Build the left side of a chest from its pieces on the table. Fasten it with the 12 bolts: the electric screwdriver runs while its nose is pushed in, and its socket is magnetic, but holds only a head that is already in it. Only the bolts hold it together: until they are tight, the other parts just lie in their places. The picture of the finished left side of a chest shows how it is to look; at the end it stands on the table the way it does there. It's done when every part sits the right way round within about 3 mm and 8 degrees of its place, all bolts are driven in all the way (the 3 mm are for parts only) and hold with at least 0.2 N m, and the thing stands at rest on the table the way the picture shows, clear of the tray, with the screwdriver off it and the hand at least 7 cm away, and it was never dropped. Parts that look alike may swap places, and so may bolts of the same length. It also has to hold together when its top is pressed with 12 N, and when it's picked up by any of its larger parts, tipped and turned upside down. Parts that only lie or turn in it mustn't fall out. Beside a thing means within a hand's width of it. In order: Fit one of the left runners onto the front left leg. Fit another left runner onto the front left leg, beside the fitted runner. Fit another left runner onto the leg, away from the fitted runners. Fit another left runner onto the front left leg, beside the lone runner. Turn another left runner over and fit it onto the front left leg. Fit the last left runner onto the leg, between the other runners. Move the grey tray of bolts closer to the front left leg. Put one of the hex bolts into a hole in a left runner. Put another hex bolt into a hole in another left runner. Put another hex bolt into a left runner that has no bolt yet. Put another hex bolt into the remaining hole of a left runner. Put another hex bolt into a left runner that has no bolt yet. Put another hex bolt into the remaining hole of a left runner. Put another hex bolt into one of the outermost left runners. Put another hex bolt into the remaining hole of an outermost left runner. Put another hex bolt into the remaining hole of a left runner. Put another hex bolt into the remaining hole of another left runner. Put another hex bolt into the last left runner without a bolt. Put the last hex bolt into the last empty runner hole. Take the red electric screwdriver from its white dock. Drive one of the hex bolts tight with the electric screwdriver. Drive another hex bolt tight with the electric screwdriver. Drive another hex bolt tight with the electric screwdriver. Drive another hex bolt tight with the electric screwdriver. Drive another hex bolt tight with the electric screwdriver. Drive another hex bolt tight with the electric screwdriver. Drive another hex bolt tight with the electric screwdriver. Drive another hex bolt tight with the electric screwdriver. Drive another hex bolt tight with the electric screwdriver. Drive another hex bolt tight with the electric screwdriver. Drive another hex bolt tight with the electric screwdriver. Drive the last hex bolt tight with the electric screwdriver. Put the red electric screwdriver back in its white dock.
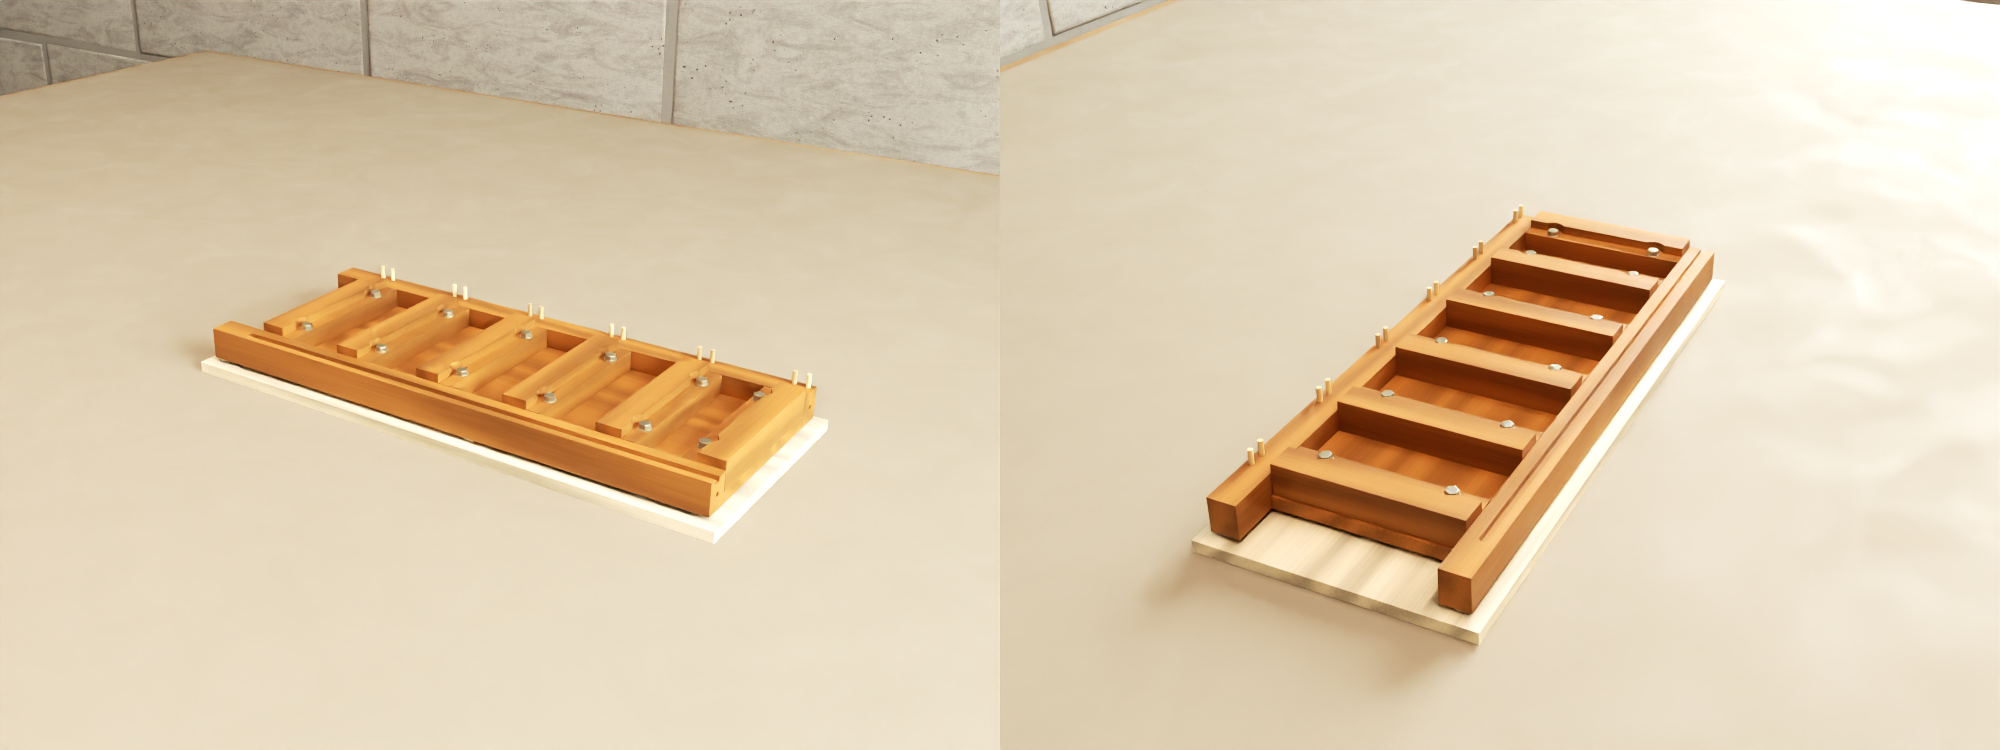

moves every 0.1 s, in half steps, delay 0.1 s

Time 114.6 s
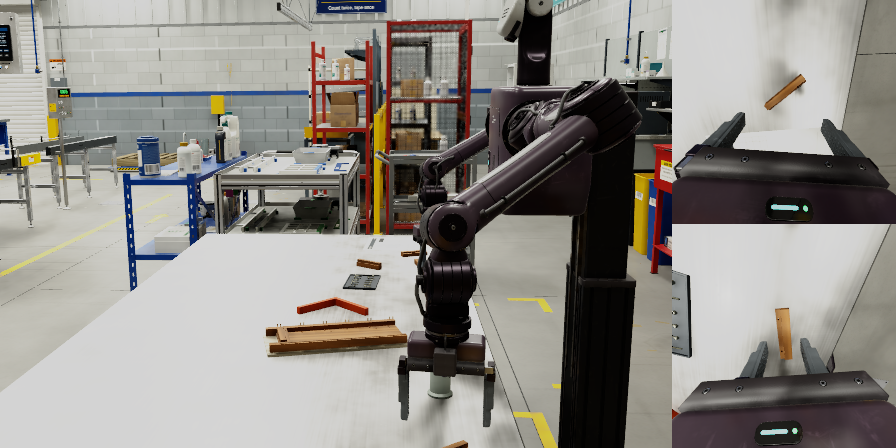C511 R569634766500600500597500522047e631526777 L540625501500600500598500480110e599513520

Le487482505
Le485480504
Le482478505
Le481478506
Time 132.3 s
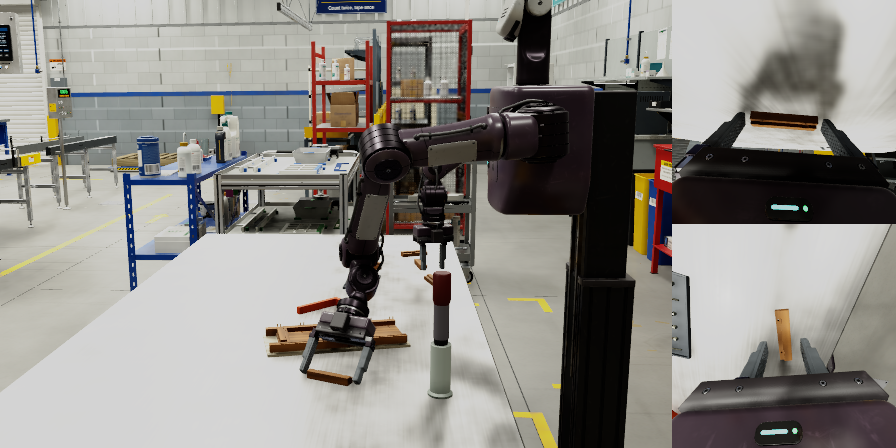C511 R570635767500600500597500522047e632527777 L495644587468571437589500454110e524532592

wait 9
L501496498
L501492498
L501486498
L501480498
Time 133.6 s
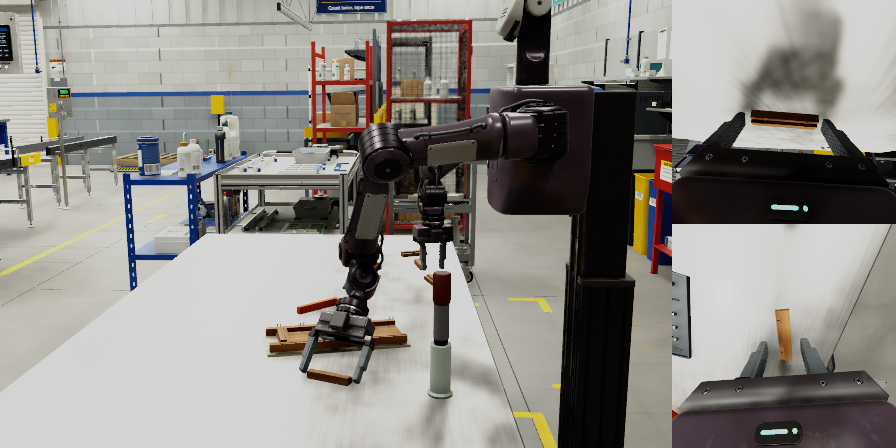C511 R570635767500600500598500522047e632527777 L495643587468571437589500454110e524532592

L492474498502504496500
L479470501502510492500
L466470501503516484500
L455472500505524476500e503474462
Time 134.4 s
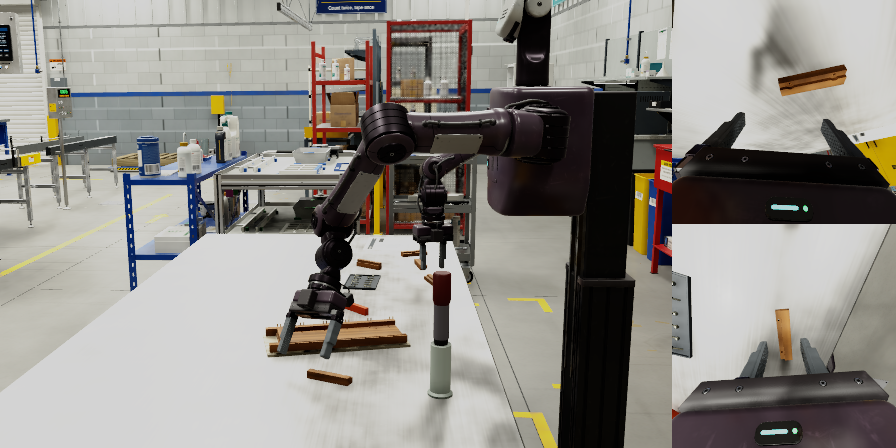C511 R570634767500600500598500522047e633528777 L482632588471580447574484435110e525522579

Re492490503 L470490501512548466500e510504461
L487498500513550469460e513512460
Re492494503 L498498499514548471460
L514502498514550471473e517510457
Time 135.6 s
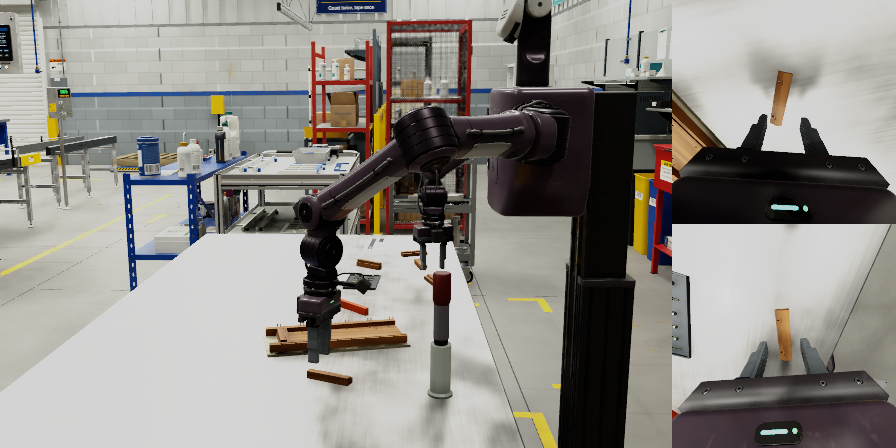C511 R570635767500600500598500522047e633528777 L492634588498600497462496408046e539523548

L517502497504508497500
hold
hold
L501498498
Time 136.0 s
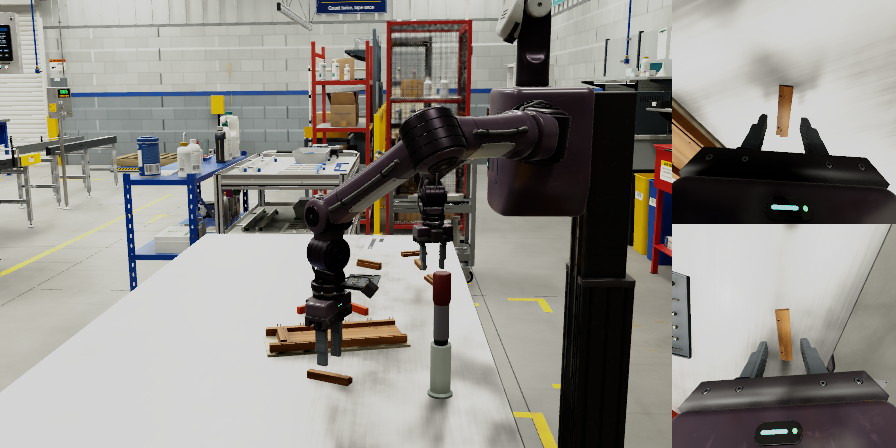C511 R570635767500600500597500522047e633528777 L495635588500600500454500411046e541523546

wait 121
L503500499
L501508498
L501516498
L503526499
L504532502
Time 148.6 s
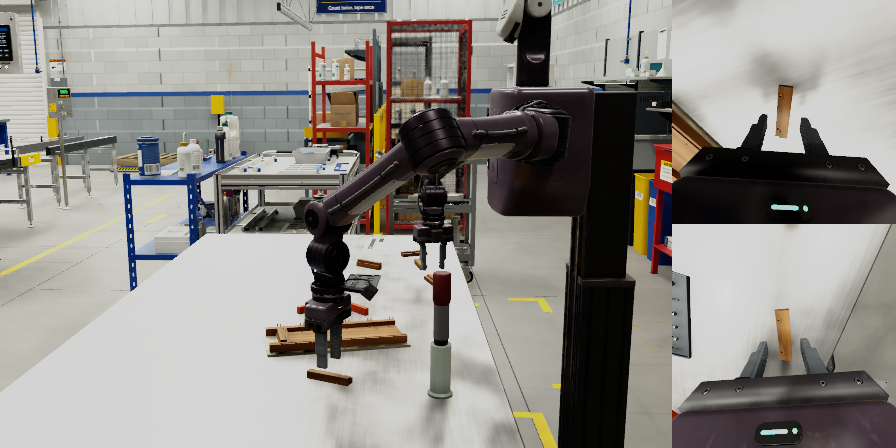C511 R570635767500600500598500522047e633528777 L495636588500600500455500411046e540524547

L502530501
L503526499
L501518498
L501510498
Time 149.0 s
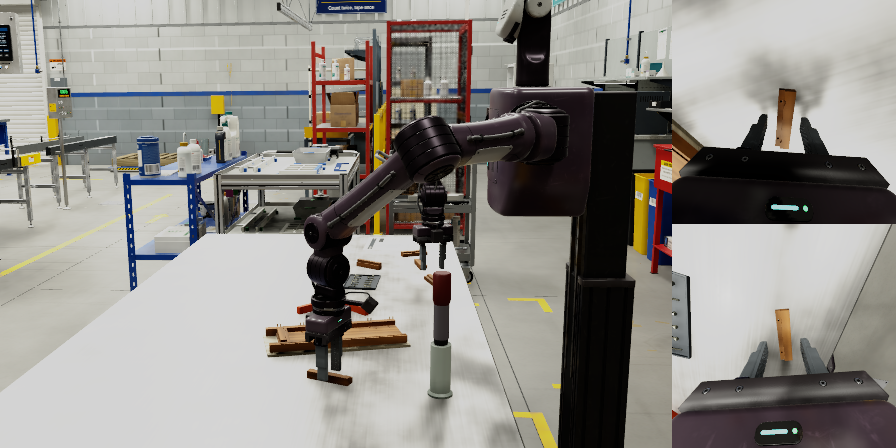C511 R569635767500600500598500522047e633528777 L495643588500600500455500411046e539527548

L501504498
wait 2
L501498498500500500460
L501498498500500500460
L503498499500500500460
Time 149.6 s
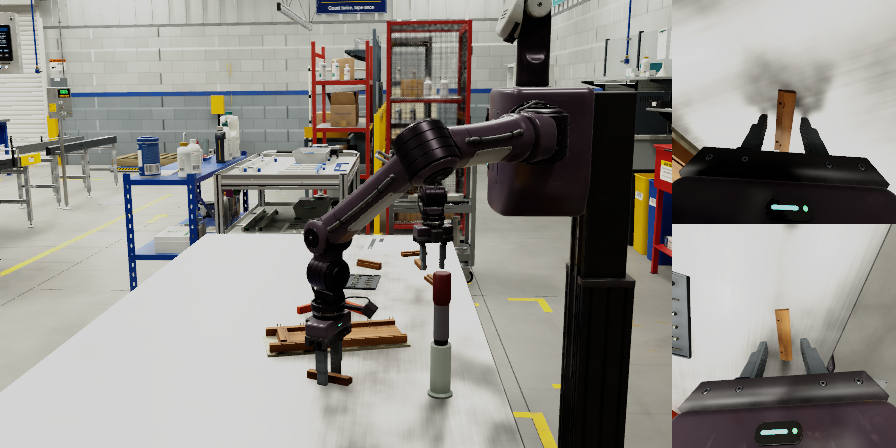C511 R570635767500600500598500522047e633528777 L495645588500600500455500411046e538528549

hold
hold
L501500498500500500463
hold
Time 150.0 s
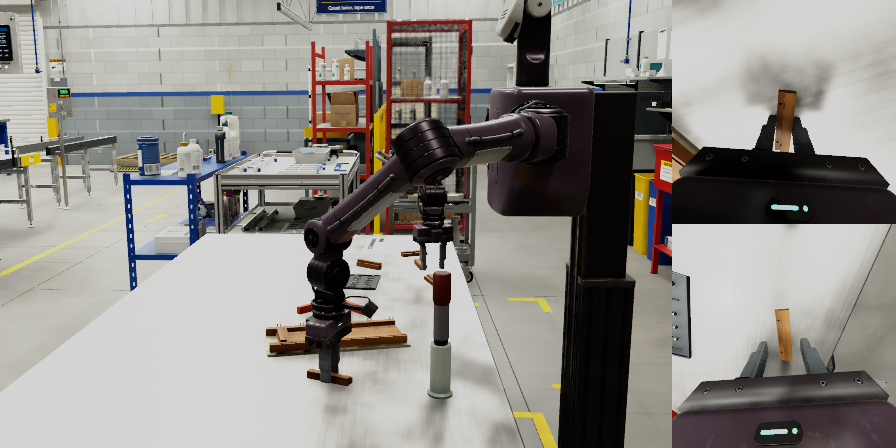C511 R570635767500600500598500522047e633528777 L495645588500600500455500411022e538528549

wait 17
L500498500
L500494500
L501488498
L503482499
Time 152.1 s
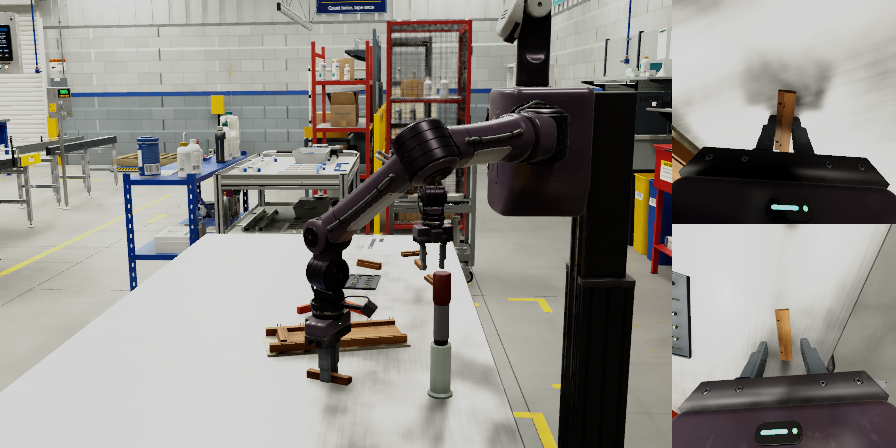C511 R569635767500600500598500522047e633528777 L495645588500600500454500411021e538528549

L500474504500502500500
L497468514500508500500
L496464527502514501500e489478513
Re495494502 L491466545502522501500
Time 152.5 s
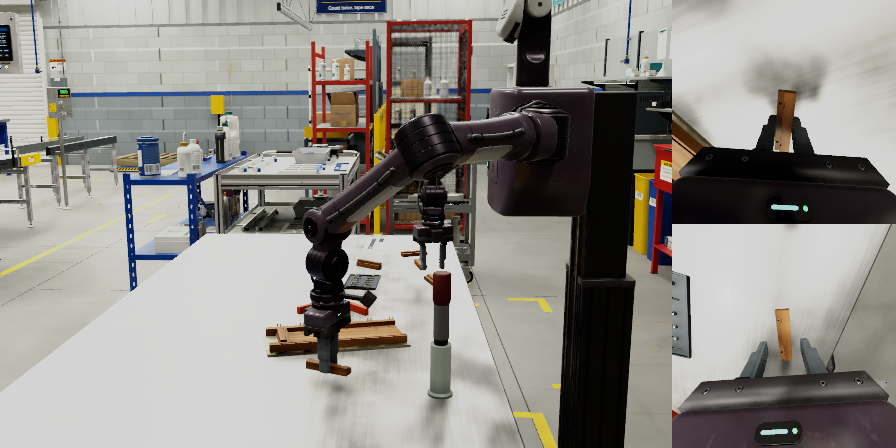C511 R570635767500600500598500522047e633528777 L495639590500600500452500412021e539525549

L484470561504532502500
L481476575504540502500
L477478584504544502500
L476482591504546502500
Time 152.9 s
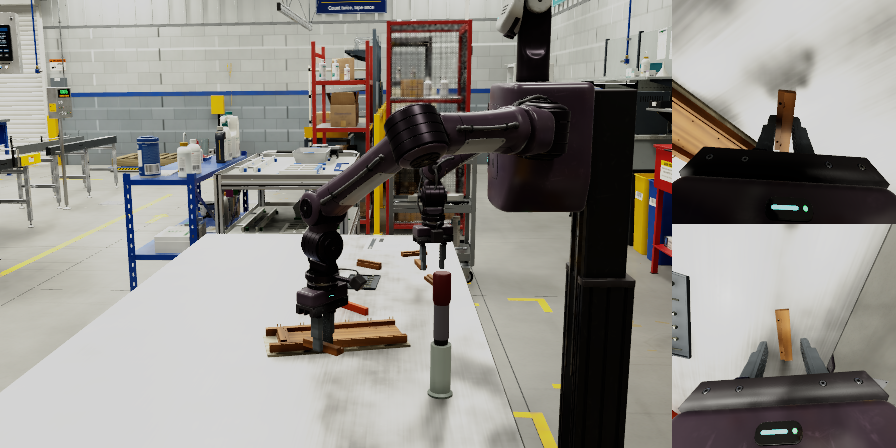C511 R570635767500600500598500522047e632527777 L491633603499600502433501426021e534522556

L477486593505548504500
L477492593505548504500
L479498590505546504500
L480508577505538504500
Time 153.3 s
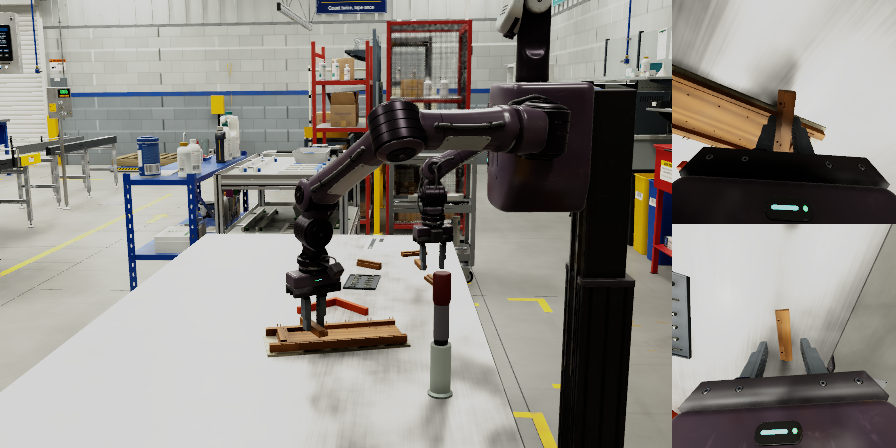C511 R570635767500600500598500522047e632527777 L486630624499600505411501455021e527521571

L484512561503530504500
L489514541501522503500
L496514527502514501500
L499512511502508501500
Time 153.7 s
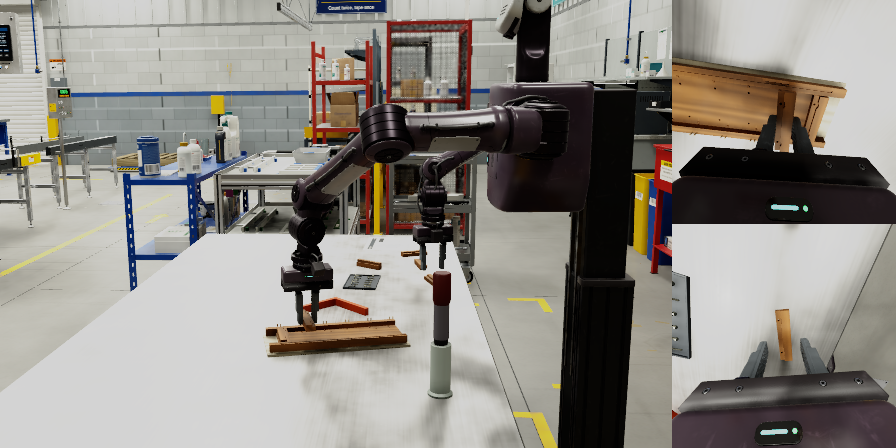C511 R570635767500600500597500522047e632527777 L482632638498600507403500477021e524523584

L501508503
hold
hold
hold
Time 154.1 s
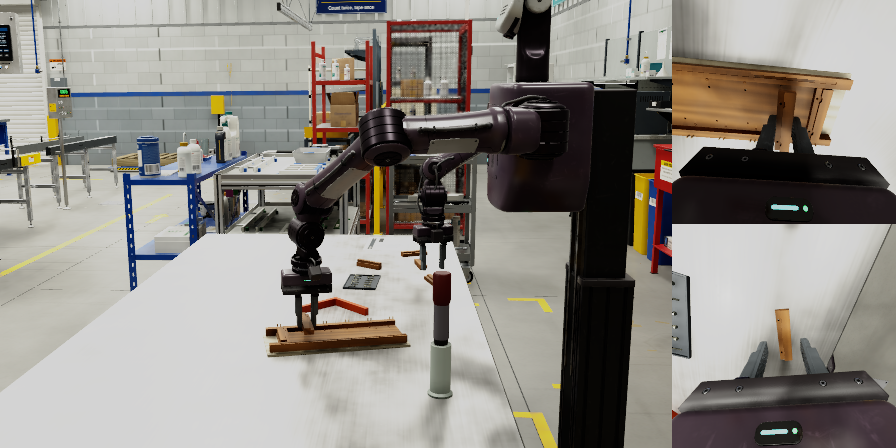C511 R570635767500600500598500522047e633527777 L482635641498600508402500482021e524524586

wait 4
L504502497
L504506497
L504510497
L501510498
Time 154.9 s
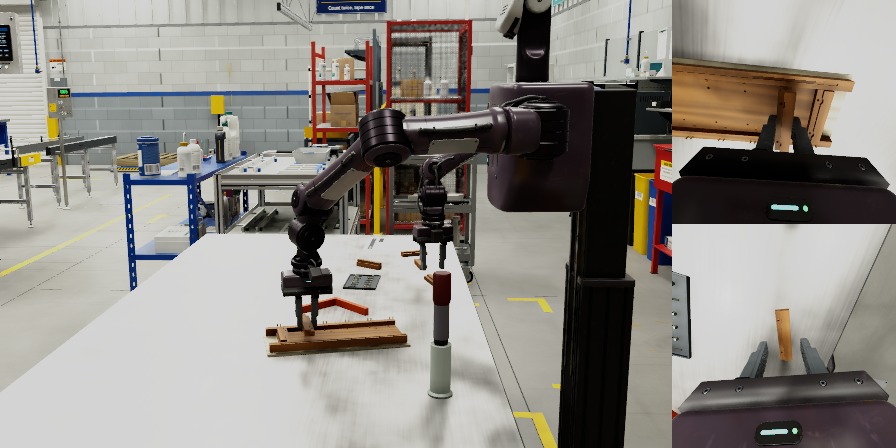C511 R570635767500600500598500522047e632527777 L482636641498600508402500482021e524525586

L501508498
L501506498
L502504496
hold
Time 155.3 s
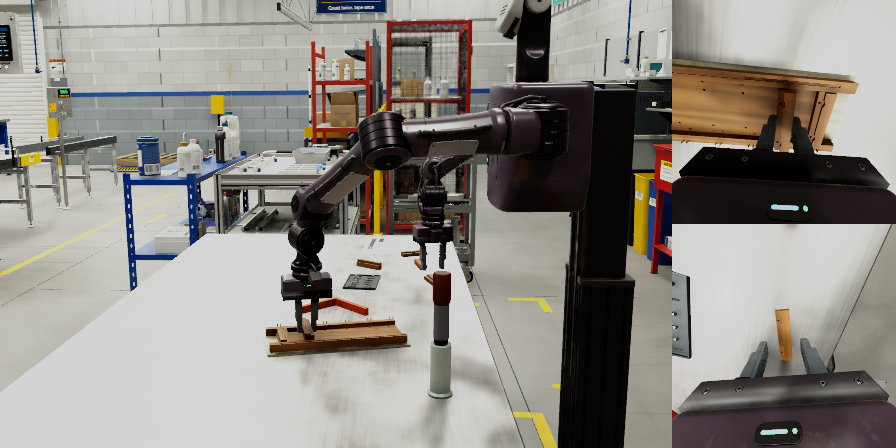C511 R570635767500600500597500522047e632527777 L482638641498600508402500482021e524526587

L504500495498500499500
L504502495495500497500
L502502496492500498500
L502502496491500500500
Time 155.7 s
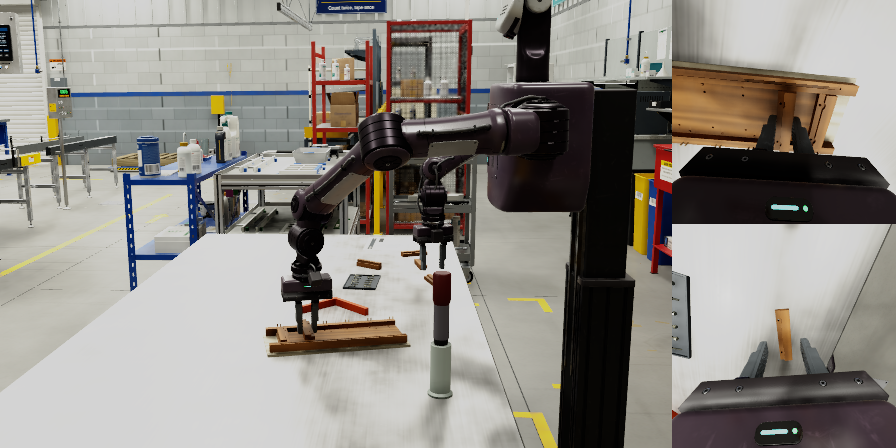C511 R570635767500600500598500522047e632527777 L482638640499600505402500482021e524527588

L502504496494500499500
L503506499494500499500
L503506499
L503506499
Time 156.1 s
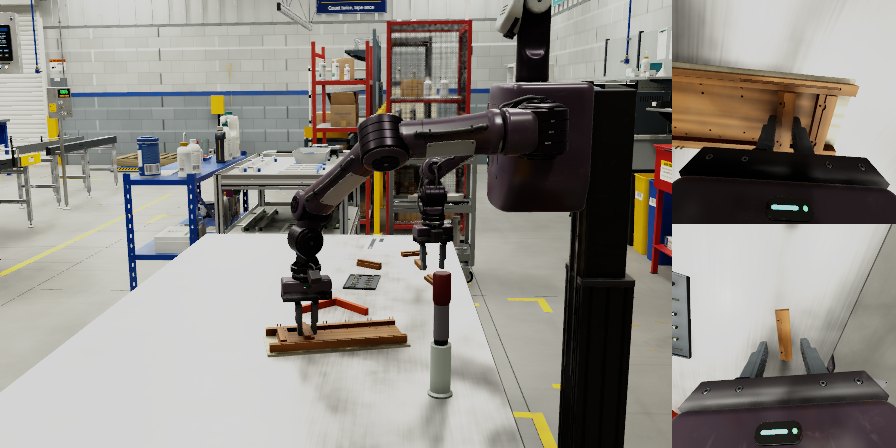C511 R570635767500600500598500522047e632527777 L482640640500600500402500482021e523527593

L501506498
L501506498
L501504498
hold
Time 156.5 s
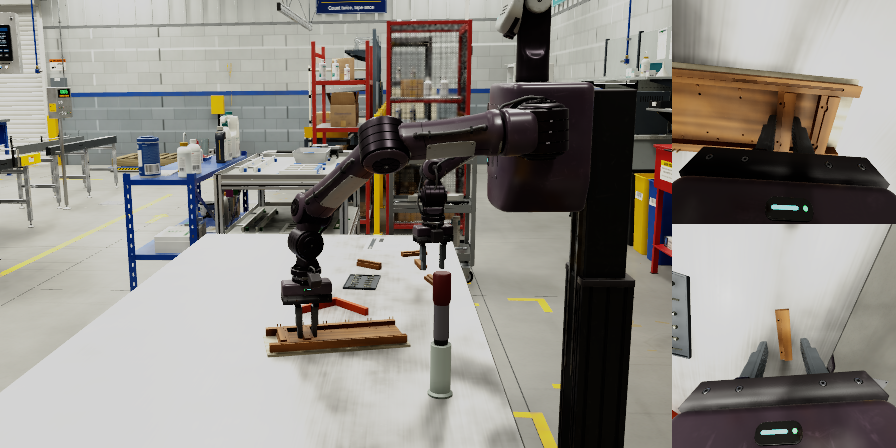C511 R570635767500600500597500522047e632527777 L482641640500600500402500482021e524529594

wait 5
L503500499500500500515
L503500499500500500510
L503498499
hold
hold
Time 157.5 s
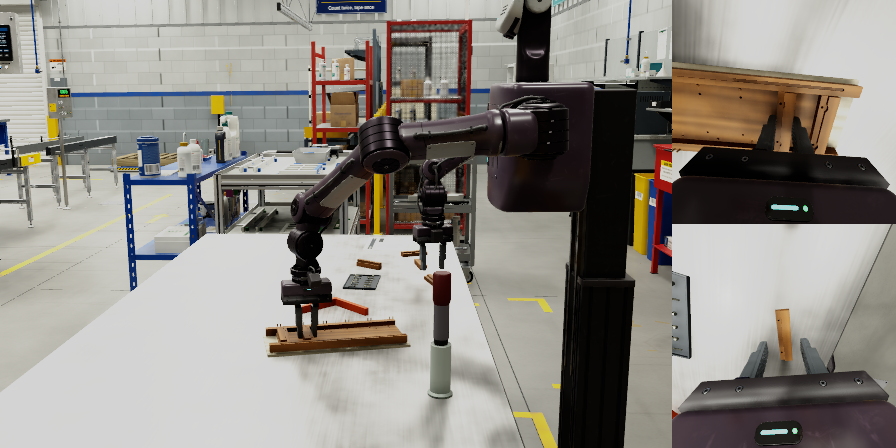C511 R569635767500600500598500522047e632527777 L482641640500600500402500482022e523529594

hold
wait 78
R501500498
R503508499
R504516500e481490506
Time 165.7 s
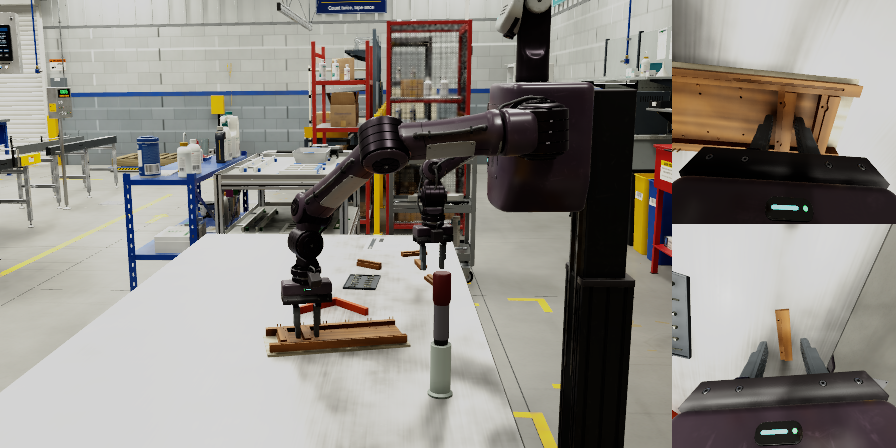C511 R569635767500600500597500522047e632527777 L482641640500600500402500482031e523529594

R502524501
R502530501e466488510
R502530501499500502500
R503524499
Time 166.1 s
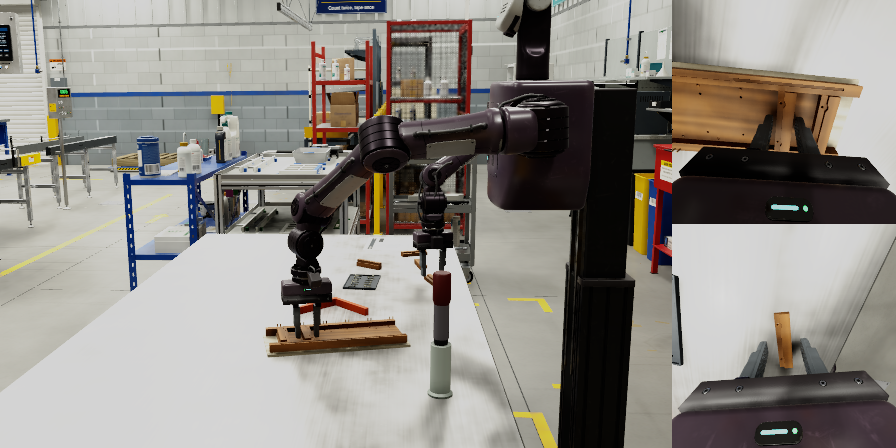C511 R570641767501600500598500522047e628525779 L482641640500600500402500482031e524528595

R504516497
R504508497
hold
hold
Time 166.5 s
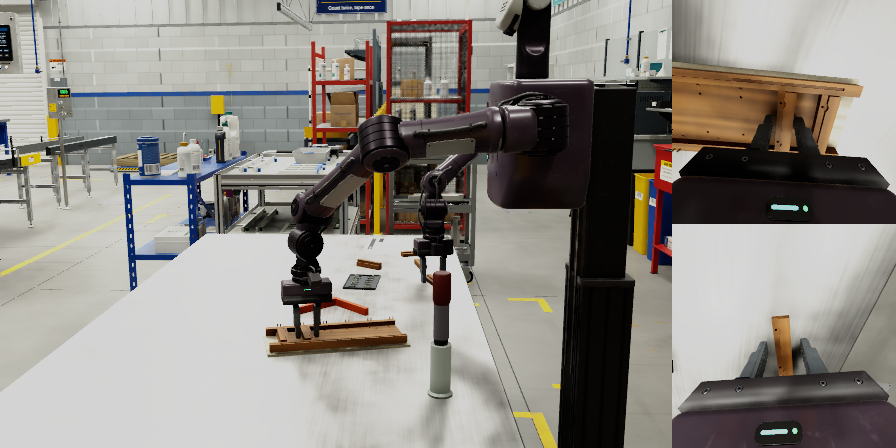C511 R570645767500600500598500522047e625525779 L482641640500600500402500482031e524528595

R501498498500500500460
R501498498500500500460
R501498498500500500460
hold
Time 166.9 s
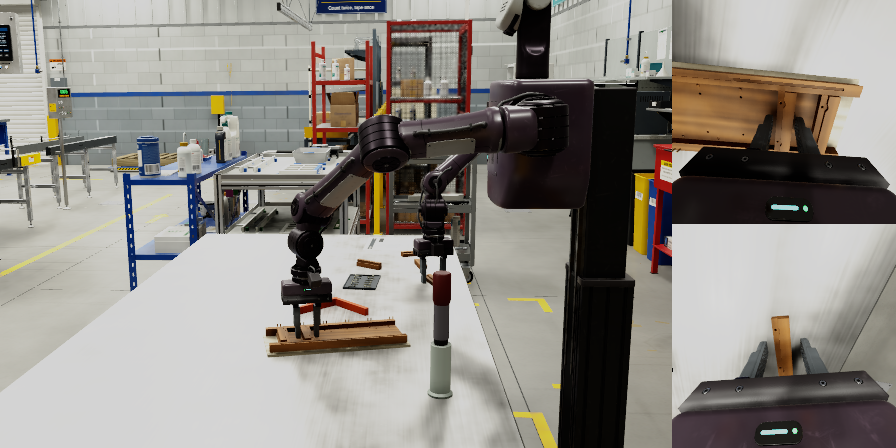C511 R570645767500600499598500522047e624525779 L482641640500600500402500482031e524528595

hold
R503498499502500501465
R503498499
hold
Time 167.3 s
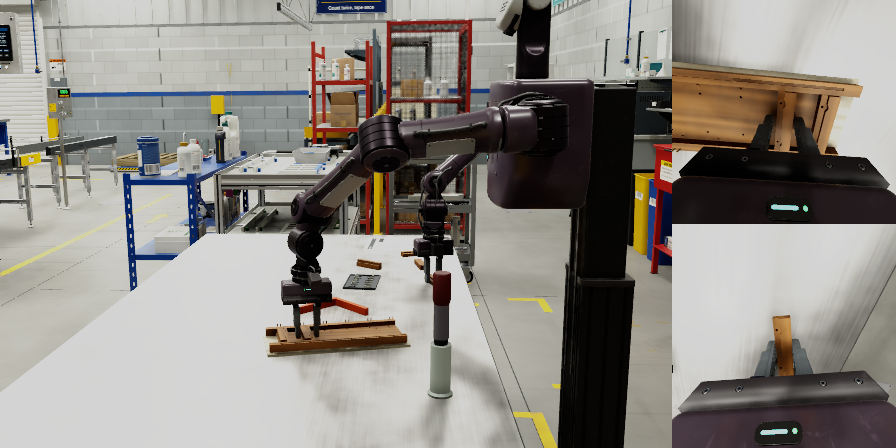C511 R570645767500600500598500522022e624525779 L482641640500600500402500482031e524528595

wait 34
R501494498 L504494497
R501488498 L504488497
R501480498 L502480496
R500474496e502492501 L503474495
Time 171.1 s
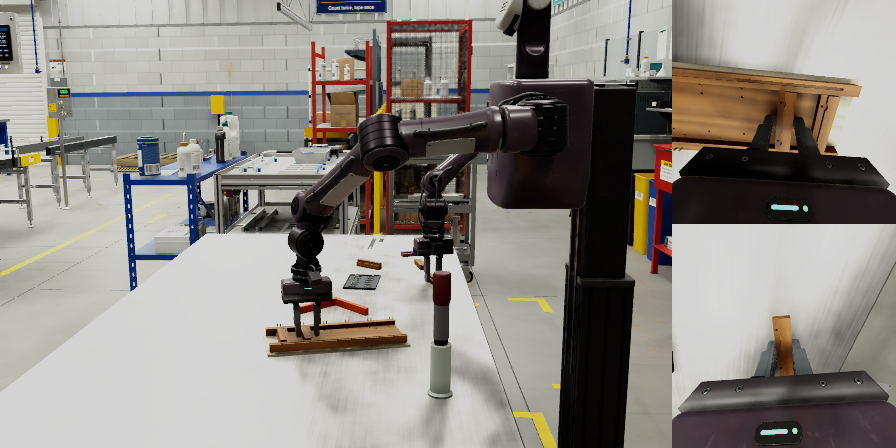C511 R570644767500600500598500522021e625525779 L482640640500600500402500482031e524527594

R497472483 L502470483
R495470469498500499500e490492502 L501470470
R487472454 L500470451
R484476437 L502472432
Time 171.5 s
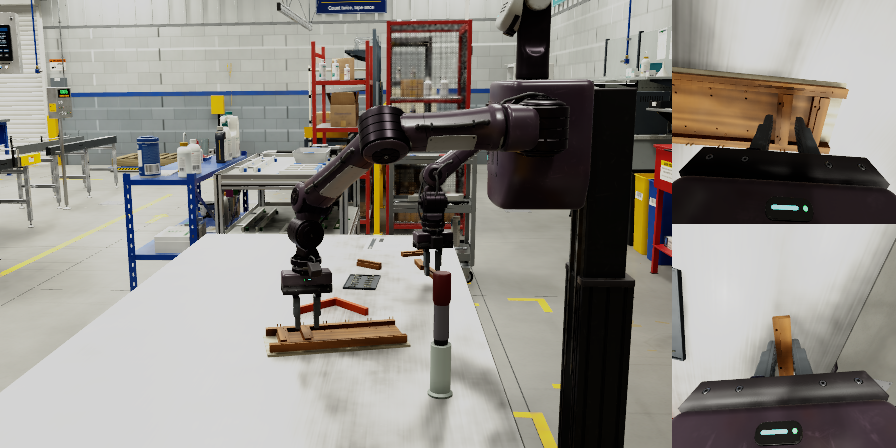C511 R569638764500600500598501522021e627523779 L482634637500600500402500482031e523523589

R478480422498502499500 L502478414
R475484410 L503482403e516492426
R474486403498500499500 L503482399
R475486401498500499500 L503484394
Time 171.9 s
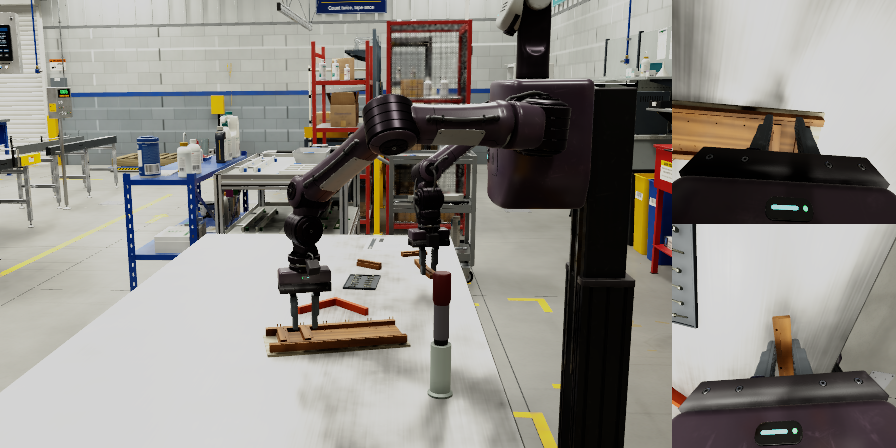C511 R564634748500600499598500521021e617523781 L482629619500600500402500482031e526518574

R475486401 L502486396
R474488403496502500500 L501486398e530500439
R475492401 L501490398
R473492400e375510464 L503492397
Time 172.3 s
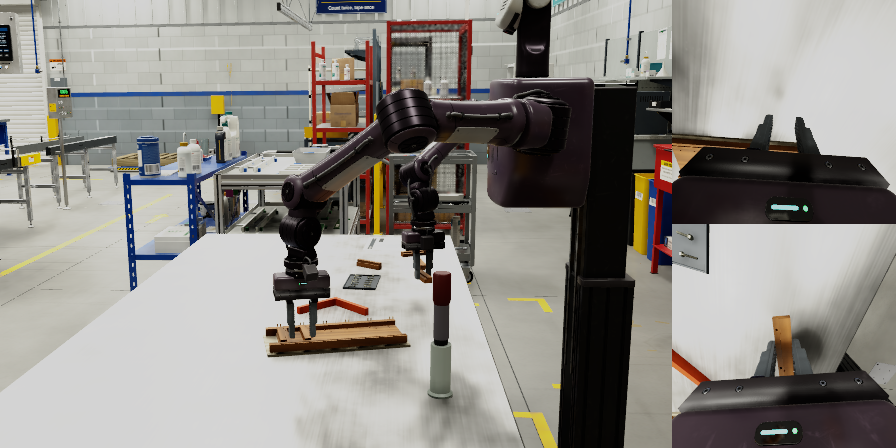C511 R557631726501600497598500520021e595525780 L481626596500600500402500482031e532516558

R473492400498500499500 L501490398e532508453
R470492403 L501492398
R470494401496502498500 L500494395
R471496404 L503496394
